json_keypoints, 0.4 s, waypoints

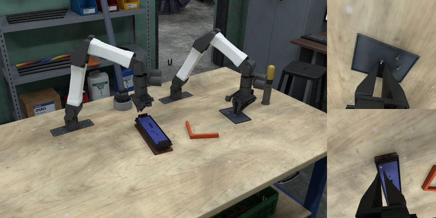R 226 -25 94, 1 3 -100, 16 99 3, 11. L 394 441 15, 0 0 -100, -100 -1 0, 15. Camera 1456 -687 853, -74 48 -48, 54 84 0
{"right": {"points": [224.2, -28.5, 213.8, 223.3, -39.9, 93.3, 228.4, -9.4, 94.4]}, "left": {"points": [394.3, 440.5, 135.1, 376.2, 440.9, 15.1, 411.7, 441.3, 15.0]}}

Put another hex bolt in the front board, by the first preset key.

{"right": {"points": [224.2, -28.4, 213.7, 223.3, -39.9, 93.2, 228.3, -9.4, 94.3]}, "left": {"points": [394.7, 440.7, 135.1, 384.6, 441.3, 15.1, 404.6, 441.4, 15.1]}}
